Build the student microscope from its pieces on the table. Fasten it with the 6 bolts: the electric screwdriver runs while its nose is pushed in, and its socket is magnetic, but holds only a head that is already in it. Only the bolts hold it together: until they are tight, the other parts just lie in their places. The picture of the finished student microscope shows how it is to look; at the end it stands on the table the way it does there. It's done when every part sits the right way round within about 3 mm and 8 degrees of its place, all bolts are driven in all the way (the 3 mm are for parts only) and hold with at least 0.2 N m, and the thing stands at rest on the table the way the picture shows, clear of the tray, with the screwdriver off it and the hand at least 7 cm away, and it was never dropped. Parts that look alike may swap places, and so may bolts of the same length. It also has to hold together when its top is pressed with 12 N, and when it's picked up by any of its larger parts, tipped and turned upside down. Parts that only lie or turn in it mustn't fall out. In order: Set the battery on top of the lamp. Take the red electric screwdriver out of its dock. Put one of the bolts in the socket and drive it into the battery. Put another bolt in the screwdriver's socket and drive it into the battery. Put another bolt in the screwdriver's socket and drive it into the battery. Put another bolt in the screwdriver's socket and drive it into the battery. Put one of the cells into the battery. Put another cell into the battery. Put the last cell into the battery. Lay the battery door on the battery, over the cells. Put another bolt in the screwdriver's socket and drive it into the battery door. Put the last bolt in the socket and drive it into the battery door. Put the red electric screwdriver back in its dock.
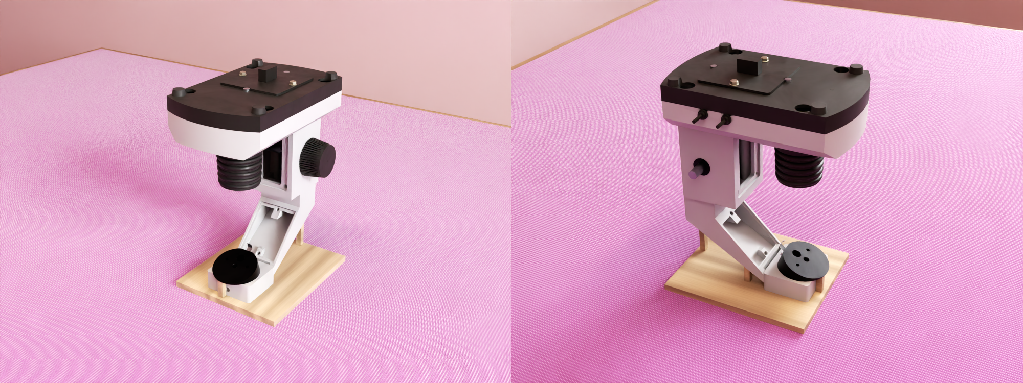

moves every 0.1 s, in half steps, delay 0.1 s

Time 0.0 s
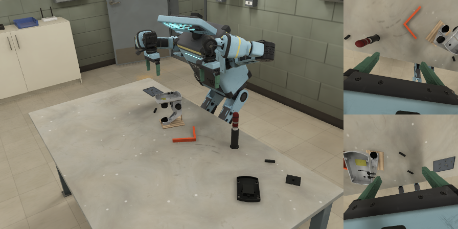C528 R462671718500600500447500585110e442642788 L540662638500600500447500585110e614626650

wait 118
R500492500e502506496 L500492500e501488504
R500476500e503506489 L501478501e505466509
R501460501499500501500 L501460501499500501500e506444513
R501448501e510476491 L500448500e506430513
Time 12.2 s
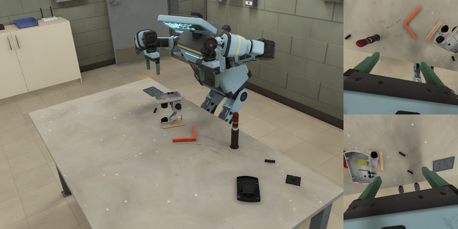C528 R462668718500600500447500585110e443643787 L540660638500600500447500585110e614623651

R500444500e512468492 L501444501e504424513
R500446500e514454498 L500446500e504422513
R500454500e513452502 L499454499e502430509
R500470500 L499468499e501446504
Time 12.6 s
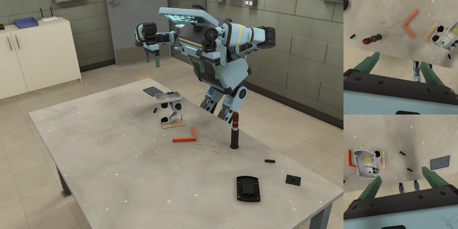C528 R463656718499600499447500585110e445635786 L540648638500600500447500585110e615607654

R499490499501500499500 L499488499501500499500
R499504499 L499502499
R499508499
hold
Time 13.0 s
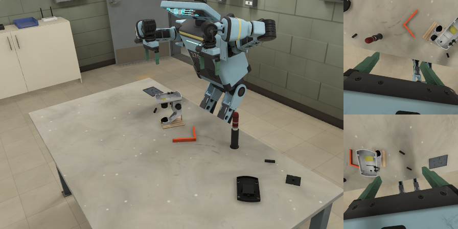C528 R462654718500600500447500585110e446630787 L540644638501600500447500585110e614600655

hold
hold
hold
hold
hold
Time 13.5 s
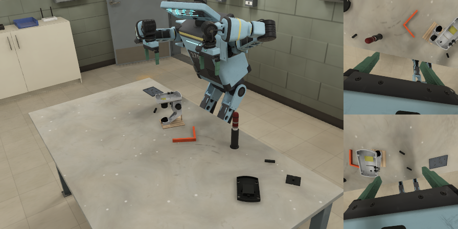C528 R462653718500600500447500585110e446630787 L540644638500600500447500585110e615600655

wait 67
B500502500
B500505500
B500509500
B500512500
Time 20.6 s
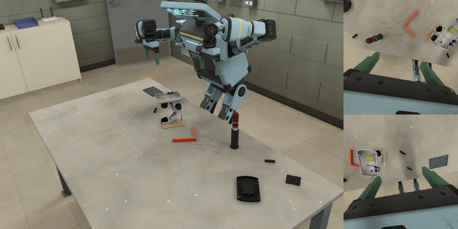C528 R463653717500600500447500585110e447630786 L541644637500600500447500585110e615600654

B500515500
B499517500
B499520500
B500523500
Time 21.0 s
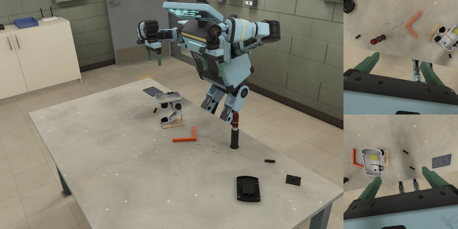C528 R467653712500600500447500585110e450630781 L544644631500600500447500585110e618600649

B500526500
B500528500
B499530500
B499532500
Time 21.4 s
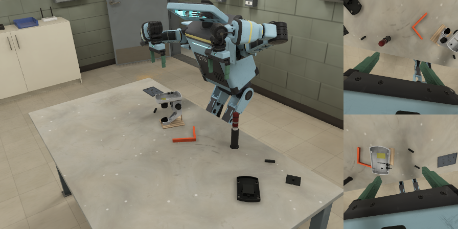C528 R473653702500600500447500585110e456630772 L551644622500600500447500585110e624600640

B499533500
B500535500
B500537500
B499538500
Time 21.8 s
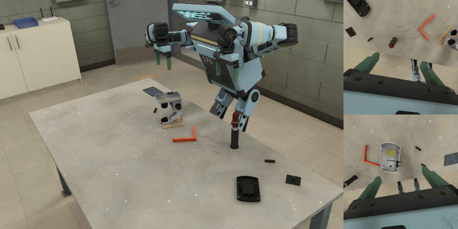C528 R481653690500600500447500585110e464630760 L559644610500600500447500585110e632600628

B499539500
B499539500
B499539500
B499540500
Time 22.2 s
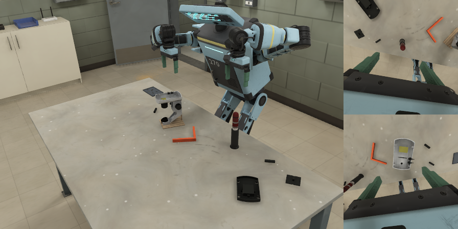C528 R490653676500600500447500585110e473630746 L568644596500600500447500585110e641600614

B500540500
B500539500
B499539501
B499538501
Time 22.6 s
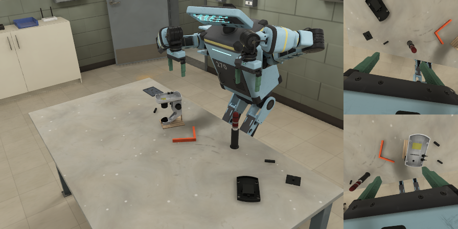C528 R500653661500600500447500585110e482630731 L577644581500600500447500585110e651600600

B499537500
B500536500
B500534500
B499532500
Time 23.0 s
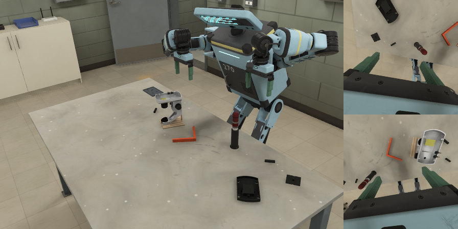C528 R508653648500600500446500584110e491630718 L586644568500600500447500585110e660600586

B499530500
B499528500
B500526500
B500524500
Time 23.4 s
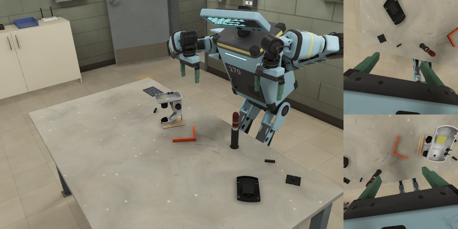C528 R516653637500600500446500584110e498630707 L594644557500600500447500585110e667600575

B500521500
B500518500
B500515500
B499512500
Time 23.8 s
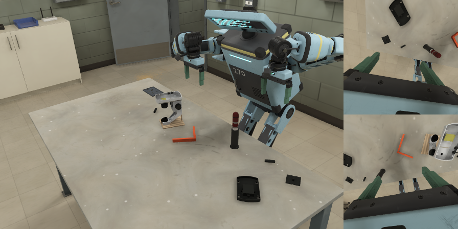C528 R520653630500600500446500584110e503630699 L598644550500600500447500585110e672600567

B499509500
B500506500
hold
R499500501
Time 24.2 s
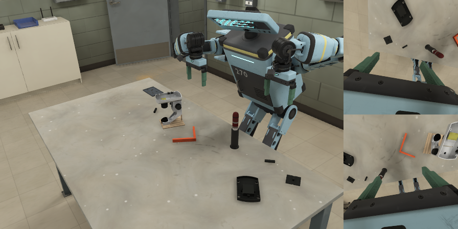C528 R522653627500600500446500584110e506630695 L600644547500600500447500585110e674600564

hold
hold
hold
hold
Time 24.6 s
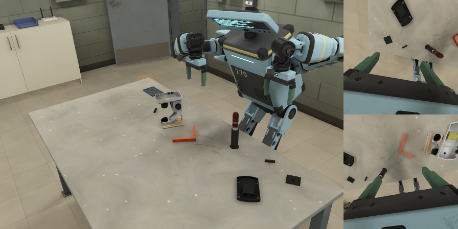C528 R522653627500600500446500584110e506630696 L600644547500600500447500585110e674600564

hold
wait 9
L499500499
L496502496499500501500
L493502493497500505500
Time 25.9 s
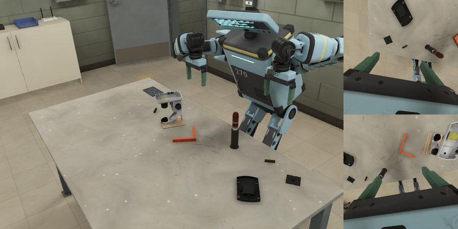C528 R522653627500600500446500584110e506630695 L600644547500600500447500585110e674600564

L491504490495500507500
L488504487494502508500e503498503
L483506483491502511500
L480504480489502512500
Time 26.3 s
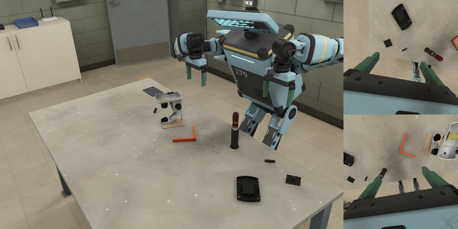C528 R522653627500600500446500584110e506630695 L598645545496600497447500585110e675601564

L479506476489502515500e504500502
L475504472488502516500
L472502469485504519500e507502502
L469502469483506520500
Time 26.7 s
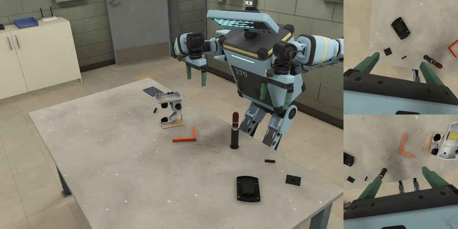C528 R522653627500600500446500584110e506630695 L593646540485598489448502586110e676601564

L467498466482506522500e507504502
L465496464480506523500e507500505
L464490463477508523500
L462488464476510524500e508506500
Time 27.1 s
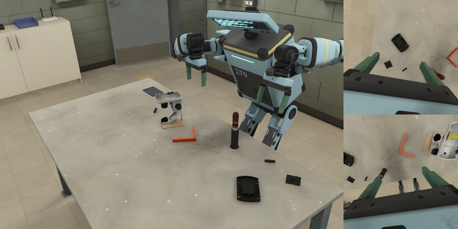C528 R522653627500600500446500584110e506630695 L586646532469592477451505587110e677601564

L460486464474512525500e510504502
L459480467473514527500e511504503
L459476469472516528500e513508502
L460470474470518529500e513508502
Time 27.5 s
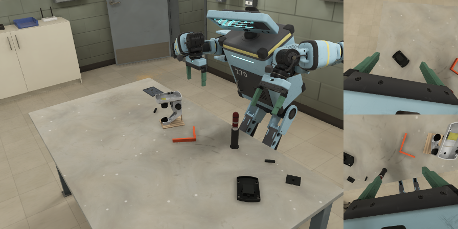C528 R522653627500600500446500584110e506630695 L577643525451580465458514590110e679602565

L462466478469520528500e513508502
L463462482467522529500e513510502
L465458488466524531500e514512501
L469452495466524531500e517514501
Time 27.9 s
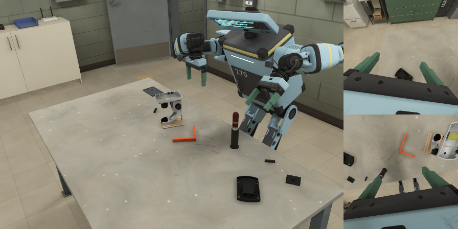C528 R522653627500600500446500584110e506630695 L569636520430558458467527591110e681604565

L474448501464526532500e517516501
L481444506463526533500e520520501
L489438512463528533500e521526500
L496438520464530535500e523532498
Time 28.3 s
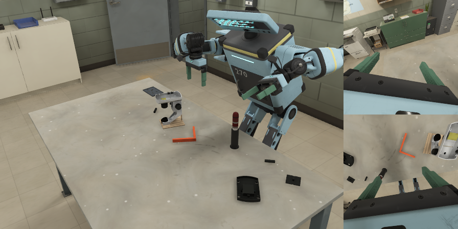C528 R522653627500600500446500584110e506630695 L563624519412528461476544587110e685607565

L506442524464530535500
L513450529464530532500e520544495
L515460535469532528500e517550492
L515476540472532523500e510550491
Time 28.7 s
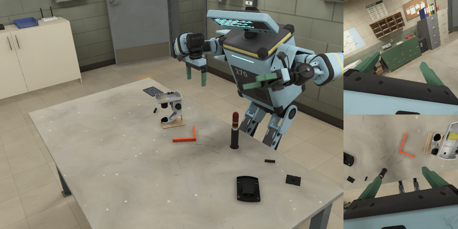C528 R522653627500600500446500584110e506630695 L564612525402497479481561577110e689614565

L515490543472532517500e508548491
L513502547472534511500e501548489
L508514551474536504500e496546487
L505530554475536499500e492544485
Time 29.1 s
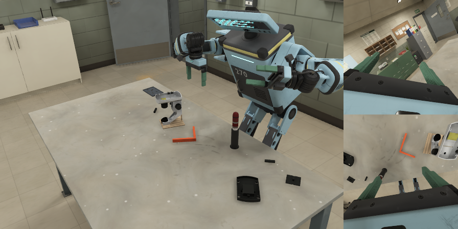C528 R522653627500600500446500584110e506630695 L567609534402482505490574566110e691624563

L504540555473536494500e488540487
L504554555474536489500e484538485
L501566552474534483500
L503564548471534480500
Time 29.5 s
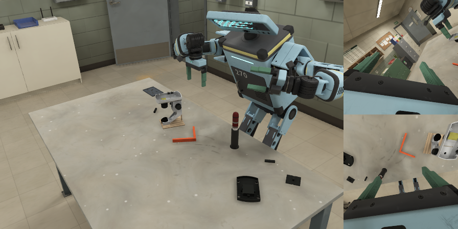C528 R522654627500600500447500585110e506631695 L568618546407490534510585551110e689634560

L500582543472532474500
L504580534472530472500
L506582527472526469500e470520484
L508584517472522466500e470510484
